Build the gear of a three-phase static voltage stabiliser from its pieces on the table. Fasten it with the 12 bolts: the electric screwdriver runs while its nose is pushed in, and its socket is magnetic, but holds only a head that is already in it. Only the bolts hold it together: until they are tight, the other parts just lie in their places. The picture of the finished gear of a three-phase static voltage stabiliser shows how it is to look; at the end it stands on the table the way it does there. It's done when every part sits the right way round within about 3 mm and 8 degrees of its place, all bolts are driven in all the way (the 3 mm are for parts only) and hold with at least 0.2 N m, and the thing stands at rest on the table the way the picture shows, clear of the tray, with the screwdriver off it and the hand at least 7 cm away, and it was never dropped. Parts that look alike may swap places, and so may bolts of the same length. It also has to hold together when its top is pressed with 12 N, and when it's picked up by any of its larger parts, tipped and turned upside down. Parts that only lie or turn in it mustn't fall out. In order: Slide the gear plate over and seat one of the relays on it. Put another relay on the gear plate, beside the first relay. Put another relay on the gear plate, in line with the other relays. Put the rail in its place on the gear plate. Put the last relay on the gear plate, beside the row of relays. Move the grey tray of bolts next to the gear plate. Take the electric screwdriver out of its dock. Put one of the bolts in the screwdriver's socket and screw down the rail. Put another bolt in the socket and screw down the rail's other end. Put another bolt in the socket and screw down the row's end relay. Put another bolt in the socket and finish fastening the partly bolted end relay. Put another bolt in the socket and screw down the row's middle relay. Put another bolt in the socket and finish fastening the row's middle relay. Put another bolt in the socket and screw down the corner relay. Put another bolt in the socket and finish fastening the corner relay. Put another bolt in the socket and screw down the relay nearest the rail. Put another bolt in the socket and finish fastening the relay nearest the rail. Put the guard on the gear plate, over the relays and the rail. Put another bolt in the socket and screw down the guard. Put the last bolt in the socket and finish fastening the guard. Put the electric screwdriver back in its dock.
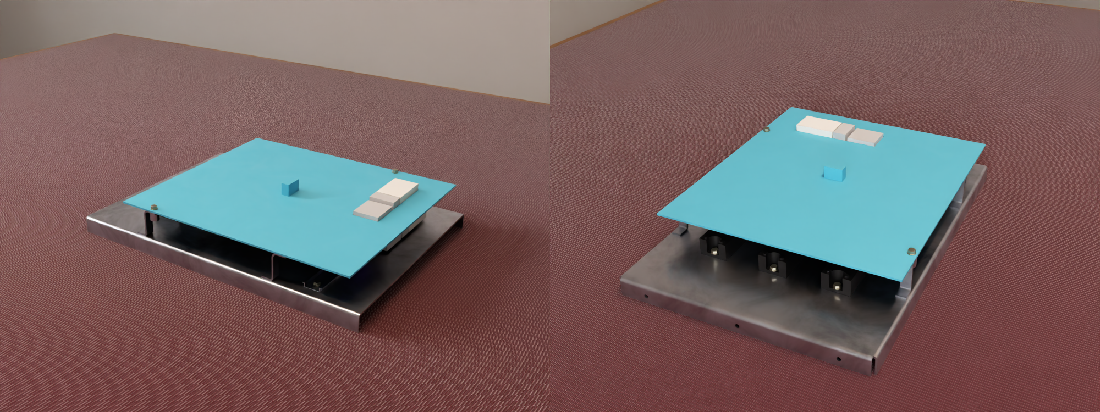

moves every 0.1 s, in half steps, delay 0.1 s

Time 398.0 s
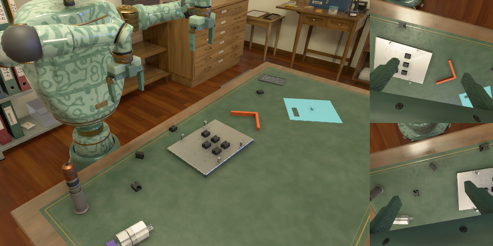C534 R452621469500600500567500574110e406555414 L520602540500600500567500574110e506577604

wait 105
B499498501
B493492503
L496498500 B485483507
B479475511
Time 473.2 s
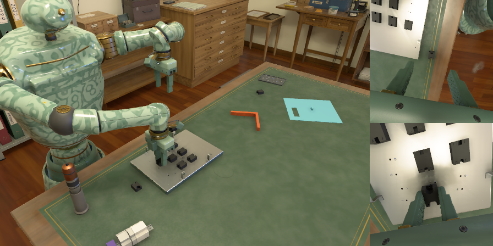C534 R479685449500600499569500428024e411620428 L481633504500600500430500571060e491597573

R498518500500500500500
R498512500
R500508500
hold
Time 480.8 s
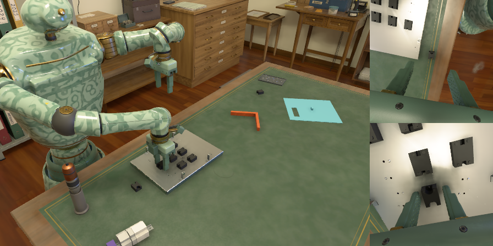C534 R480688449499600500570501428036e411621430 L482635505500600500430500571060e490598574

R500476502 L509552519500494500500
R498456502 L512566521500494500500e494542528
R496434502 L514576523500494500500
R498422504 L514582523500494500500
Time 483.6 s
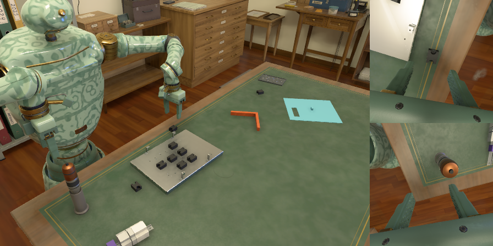C534 R404633407501600500570500428060e337592383 L488672515500600500423500563060e486615587

hold
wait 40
L500502500500500500495
L500510500
L498524502500498500489
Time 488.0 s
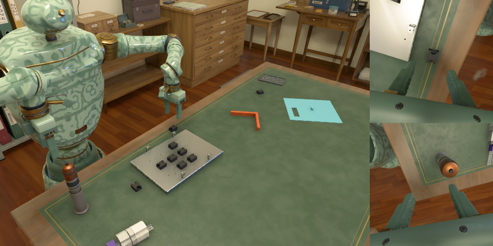C534 R404633407500600500570500428060e337592383 L489673515500600500423500563055e486615587

L498540504
L496552504
L496556502500498500500
L498552500
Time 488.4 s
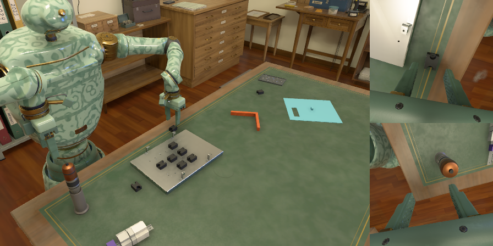C534 R404633407500600500570500428060e337592383 L488684515500600500422500562045e485619587

L498542500
L498530500500500500503
L498518500
L500508500500500500495
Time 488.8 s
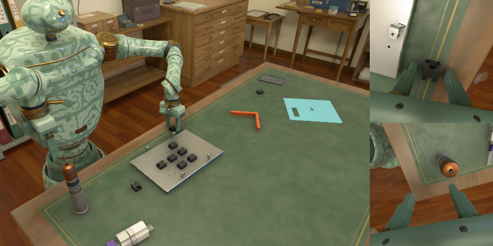C534 R404633407500600500570500428060e337592383 L488691515499600501421499562048e485622586

hold
hold
L498500500498500500460
L498500500500500500460
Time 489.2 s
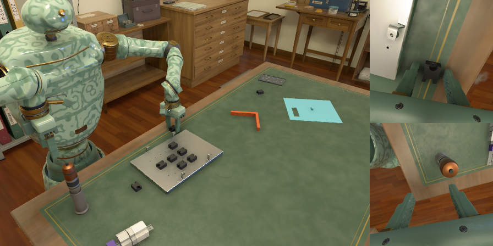C534 R404633407500600500570500428060e337592383 L488692515499600500421499562024e485622586

L498500502500500500490
L500500500500500500490
L500500500500500500490
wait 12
L500496502
L500486502
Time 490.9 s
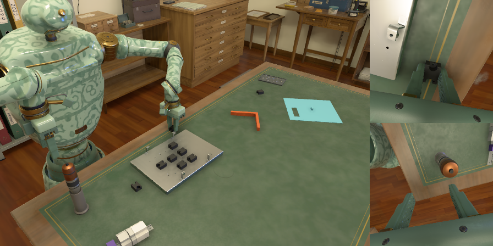C534 R404633407500600500570500428060e337592383 L488692515499600500421499562024e485622586

L500468502
L502446502
L500434498
L497434488500502500500
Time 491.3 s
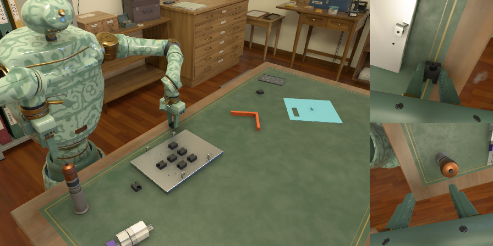C534 R404633407500600500570500428060e337592383 L488683515500600500421500562024e485618587

L498444472
L498464446502502500500
L500480424502504500500
L501492410500506500500
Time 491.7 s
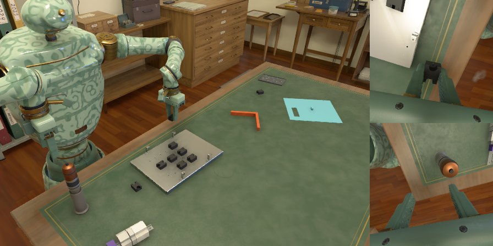C534 R404633407500600500570500428060e337592383 L488672506499600501422499563024e490617576

L502498404
L502500404498504498500
L504504404498506498500
L504502406
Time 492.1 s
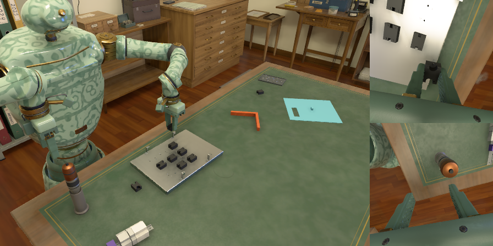C534 R404633407500600500570500428060e337592383 L488672485499600501425499566024e493618554

L504500406498504500500
L504500406498506498500
L503500408498504498500
L501500408498504498500
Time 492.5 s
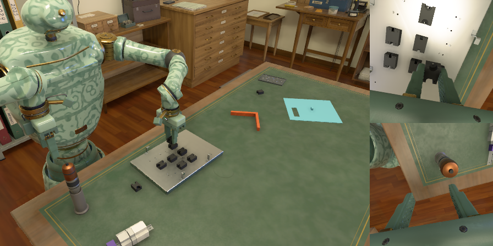C534 R404633407500600500570500428060e337592383 L488673464500600501427499569024e490617533

L499502410498506498500
L501504412
L502514426498502500500
L500532454498502500500
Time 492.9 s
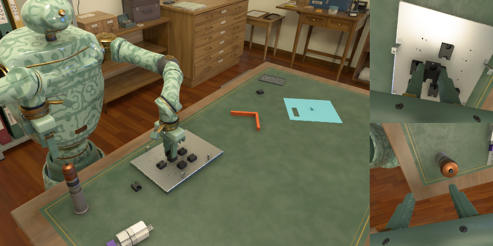C534 R404633407500600500570500428060e337592383 L488673444499600502429499571024e481616514

L500540478
L500534494
L500522500
hold
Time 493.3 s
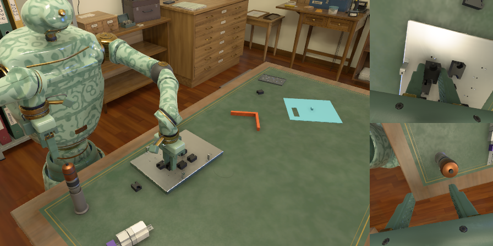C534 R404633407500600500570500428060e337592383 L488681440500600501430499571024e479620511

L500502500
hold
hold
hold
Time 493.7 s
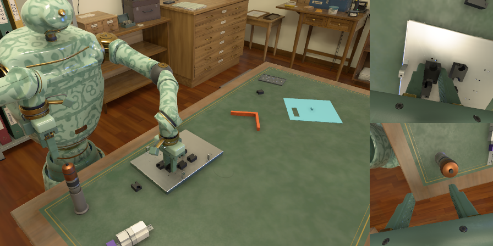C534 R404633407500600500570500428060e337592383 L488682440500600501430499571024e479620511

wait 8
L500502500
L500508500
L500516500
L500520500
L502518500
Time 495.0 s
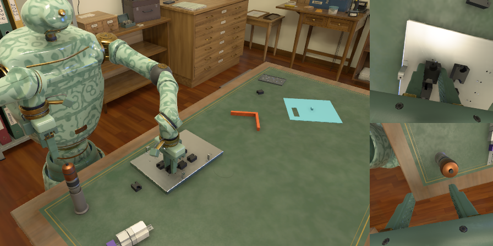C534 R404633407500600500570500428060e337592383 L488684439500600501430499571024e478622510

L502514500
L500510500
L498506500
hold
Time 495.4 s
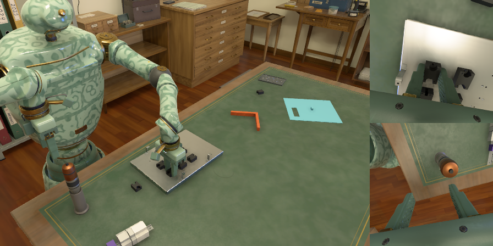C534 R404633407500600500570500428060e337592383 L489687439500600501430499571024e477623510

L500504500
hold
hold
hold
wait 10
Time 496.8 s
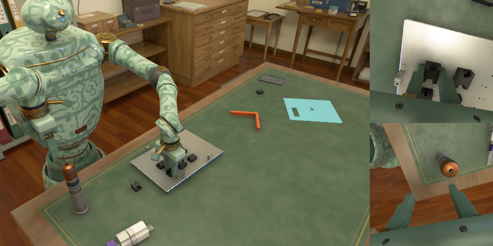C534 R404633407500600500570500428060e337592383 L489687439500600501430499571024e477623510

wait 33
L500502498500500500515
L500502498500500500512
hold
L500492502
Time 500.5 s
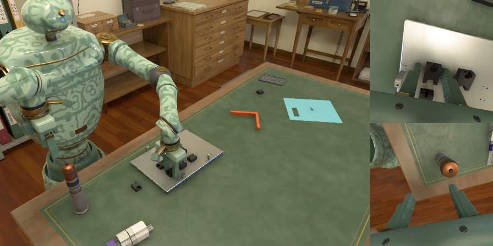C534 R404633407500600500570500428060e337592383 L489688439499600501430499571036e477624510

L498482504
L498466502
L498446500500500500508
R498500500 L492438495
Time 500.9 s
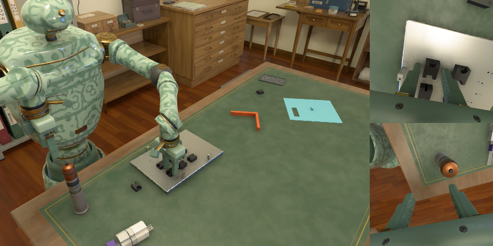C534 R404633407500600500570500428060e337592383 L489681439500600501430499571044e479619510

L481444492500500500519
L459464483500502500500
L438484469500504500503
L425494464e471508466
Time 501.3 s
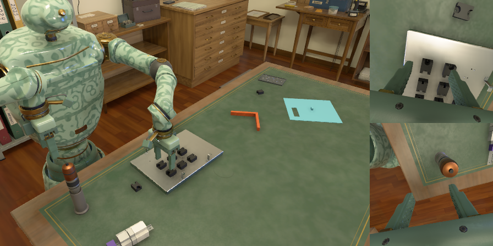C534 R404633407500600500570500428060e337592383 L480672435500600501431500572066e477615507

Re502506498 L421496464500502500500
L423498466e469504465
Re502502500 L430500468500504500500
L444494477
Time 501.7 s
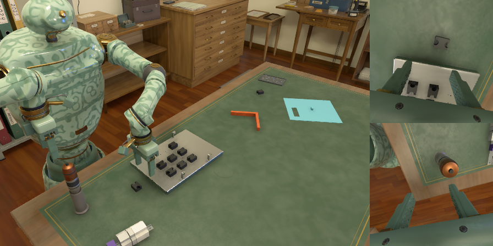C534 R404633407500600500570499428060e337592383 L463672427500600501432500574066e470616499

L461502487
R502498500 L483498493
hold
hold
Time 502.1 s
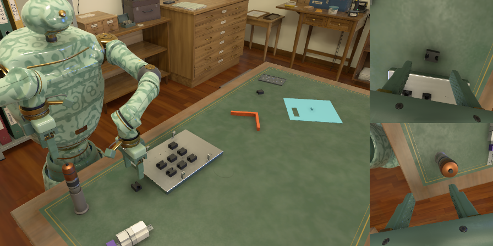C534 R404633407500600500570500428060e337593382 L458672426500600501433500574066e468616497

hold
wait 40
L498500500500500500496
L498506502
L498514502500500500486
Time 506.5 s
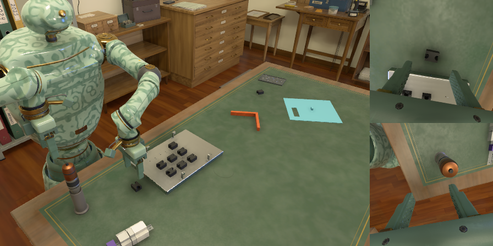C534 R404633407500600500570500428060e337593382 L458672426500600501433499574066e468617497

L498530504
L498546504498498500484
L498554504
L500554504
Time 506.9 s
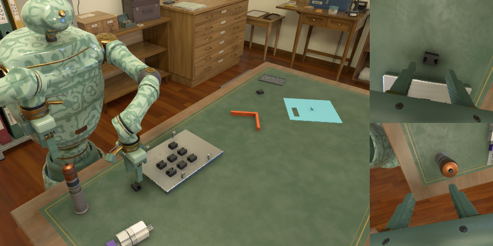C534 R404633407500600500570500428060e337593382 L457680426500600500432500573050e467622498

L500546500
L498538498500500500500
L500526498
L500516500
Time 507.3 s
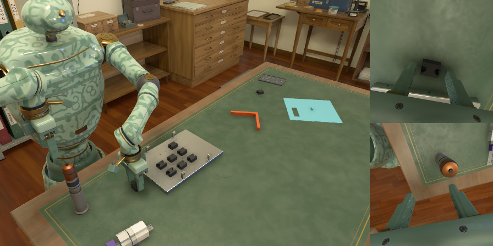C534 R404633407500600500570500428060e337593382 L457690426500600500432499573050e465627497

hold
hold
L500498500500500500460
L500500500500500500460
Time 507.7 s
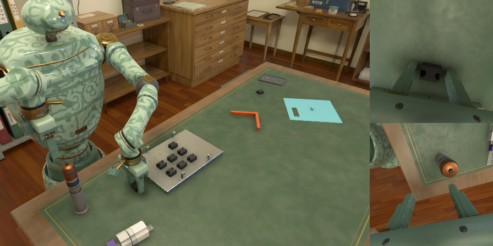C534 R404633407500600500570500428060e337593382 L458692426500600500432500573050e465628497

L500500500500500500460
L500500502500500500490
L500500502500500500490
L500500502500500500490
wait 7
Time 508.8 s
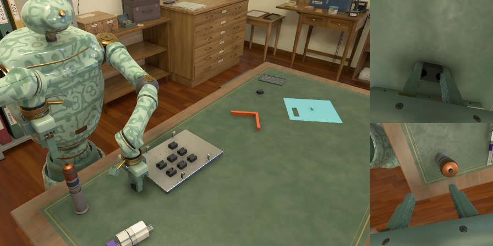C534 R404633407500600500570500428060e337593382 L458692426500600500432499573032e465627497

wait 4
L500498500
L498488500
L498474500
L498454500
L498438500500502500500
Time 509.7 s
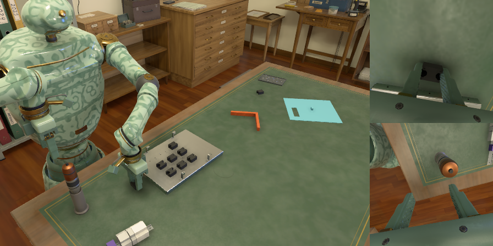C534 R404633407500600500570500428060e337593382 L457686426500600500432500573032e466624497

L502432504500506500500e510464505
L503438512500514500500
L506456525500530500500
L511476535500546500500
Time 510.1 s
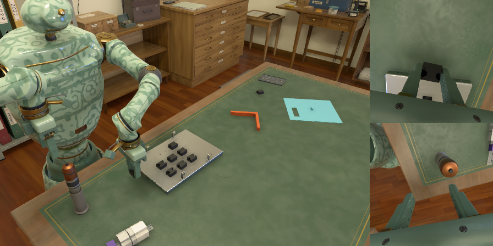C534 R404633407500600500570500428060e337592383 L458673428500600500442500582032e470617500

L515492543502556500500
L516498549502564500500
L516498551502566502500
L518496552502566502500e532492547
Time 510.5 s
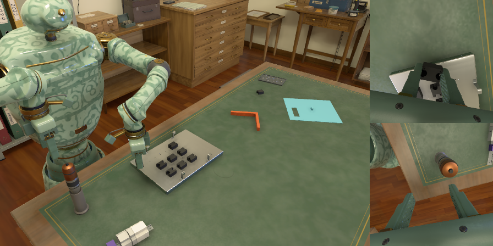C534 R404633407500600500570500428060e337592383 L462672439500600500486500599032e478614509

L518498552502566500500
L518500552500566500500
L518500554500566500500
L518500554502566500500
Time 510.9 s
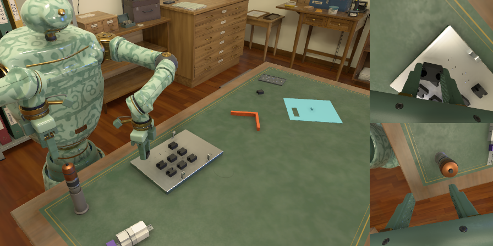C534 R404633407500600500570500428060e337592383 L466672450500600499537500593032e485611520

L516504549502562500500
L517512543500554500500
L510528529500536500500
L503540512502516500500
